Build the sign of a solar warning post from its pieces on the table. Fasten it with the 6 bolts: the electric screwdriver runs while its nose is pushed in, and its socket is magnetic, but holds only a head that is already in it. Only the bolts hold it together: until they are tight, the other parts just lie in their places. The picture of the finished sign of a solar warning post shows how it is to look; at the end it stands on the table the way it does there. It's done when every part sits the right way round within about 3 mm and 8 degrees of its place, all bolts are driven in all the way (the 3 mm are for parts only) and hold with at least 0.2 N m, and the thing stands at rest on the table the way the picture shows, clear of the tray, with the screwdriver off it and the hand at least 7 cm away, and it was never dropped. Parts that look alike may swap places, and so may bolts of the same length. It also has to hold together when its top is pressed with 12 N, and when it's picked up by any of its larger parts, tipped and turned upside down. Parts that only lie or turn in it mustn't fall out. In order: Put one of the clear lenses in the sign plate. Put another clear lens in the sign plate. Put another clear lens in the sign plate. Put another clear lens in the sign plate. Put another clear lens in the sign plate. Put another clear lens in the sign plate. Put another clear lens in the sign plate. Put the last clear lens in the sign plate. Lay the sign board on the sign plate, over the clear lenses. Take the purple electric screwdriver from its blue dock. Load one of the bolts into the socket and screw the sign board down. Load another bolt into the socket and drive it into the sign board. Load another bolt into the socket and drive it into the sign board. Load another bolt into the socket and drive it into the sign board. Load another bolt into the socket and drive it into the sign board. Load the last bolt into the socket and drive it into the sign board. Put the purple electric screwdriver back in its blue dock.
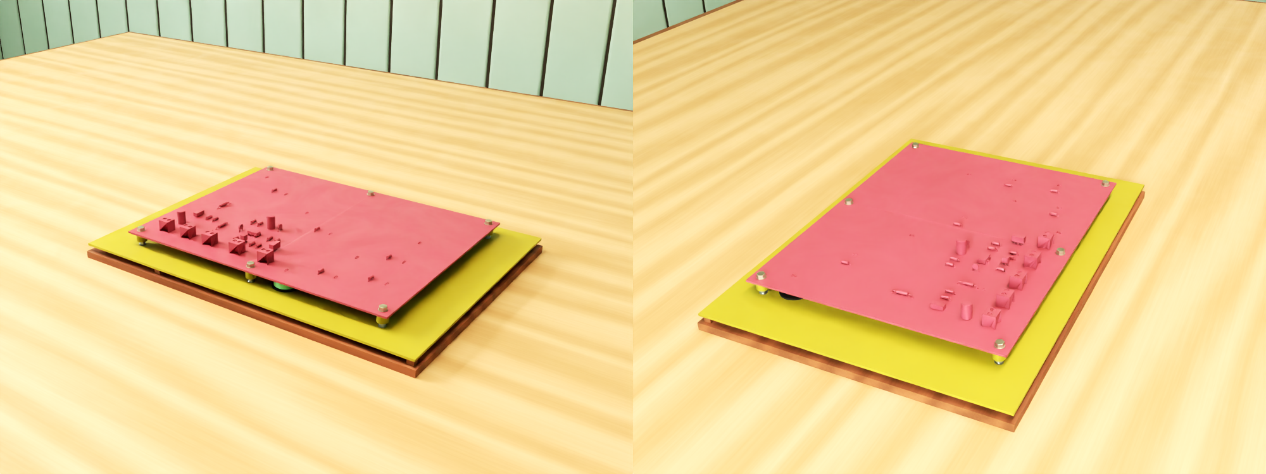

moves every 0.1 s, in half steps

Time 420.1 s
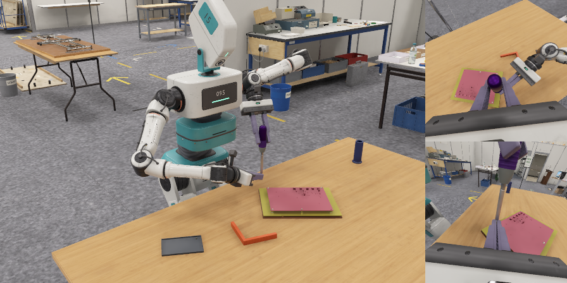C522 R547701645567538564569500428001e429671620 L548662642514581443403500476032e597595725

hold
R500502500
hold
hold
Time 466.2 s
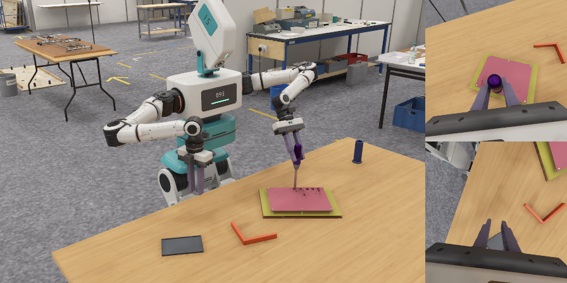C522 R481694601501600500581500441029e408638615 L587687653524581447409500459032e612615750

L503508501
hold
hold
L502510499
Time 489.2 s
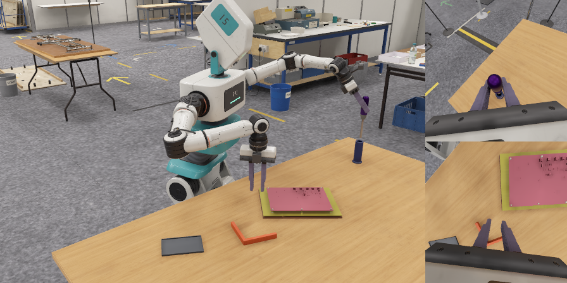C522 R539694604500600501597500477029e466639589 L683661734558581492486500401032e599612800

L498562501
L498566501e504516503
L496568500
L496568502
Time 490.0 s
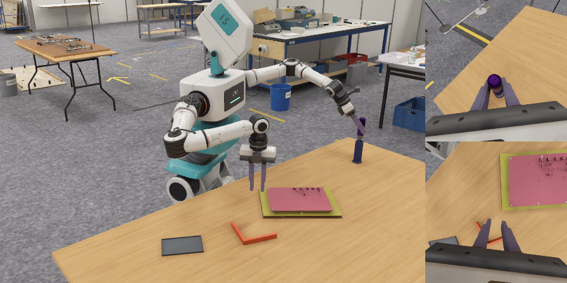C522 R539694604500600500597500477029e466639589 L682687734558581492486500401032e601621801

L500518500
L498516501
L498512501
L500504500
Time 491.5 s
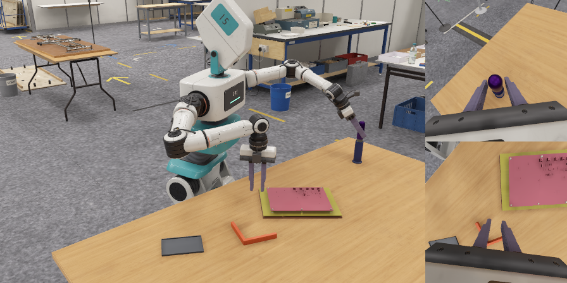C522 R539694604500600500597500477029e466639589 L683691734558581492486500401050e601622801

L500500500500500500510
L493492499
L483478502500500500509
L471458504
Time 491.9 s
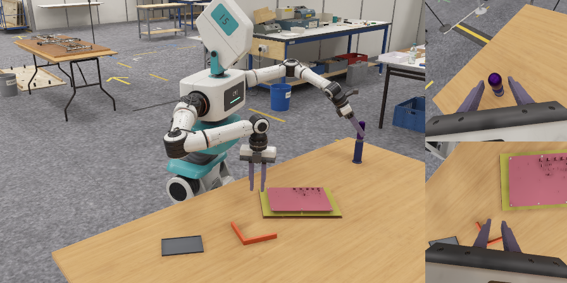C522 R539694604500600501597500477029e466639589 L680688735559581492486500401069e601621802

L460444506501500502508
L454436507
L452436508500500500503
L460446506e484476520
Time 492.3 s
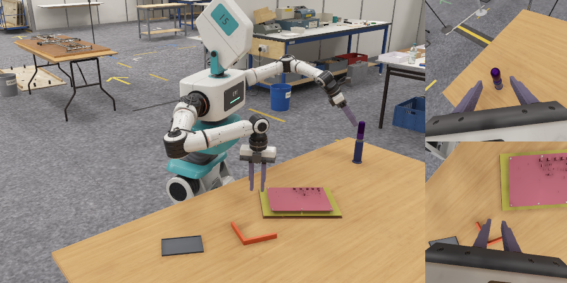C522 R539694604500600501597500477029e466639589 L670674736559580491485500401080e597617808

L472460503
L485478501
hold
hold
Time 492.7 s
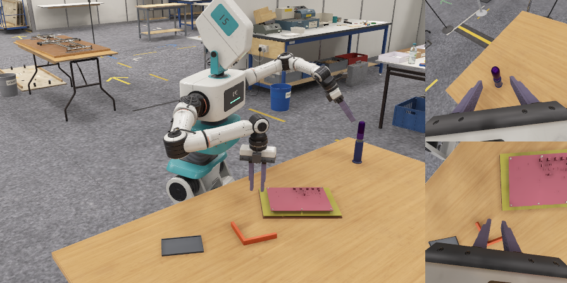C522 R539694604500600501597500477029e466639589 L667670736559581492485500401080e595615810

L500500500
hold
hold
hold
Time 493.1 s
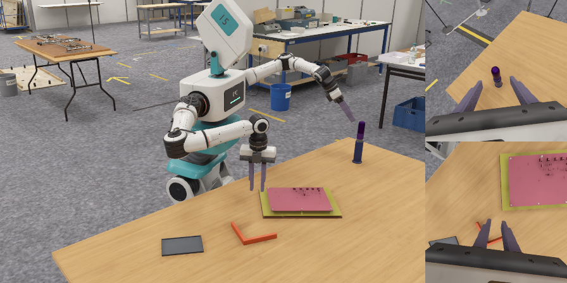C522 R539694604500600500597500477029e466639589 L667670736558581492485500401080e595614810

hold
hold
hold
hold
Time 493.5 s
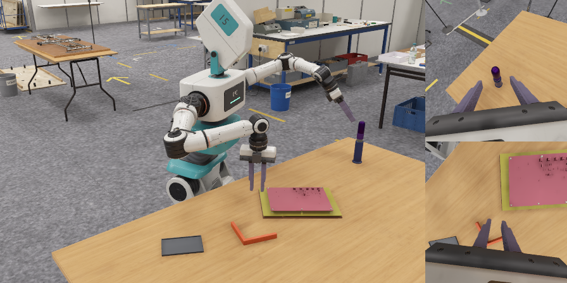C522 R539694604500600500597500477029e466639589 L667670736558581492485500401080e595614810

done
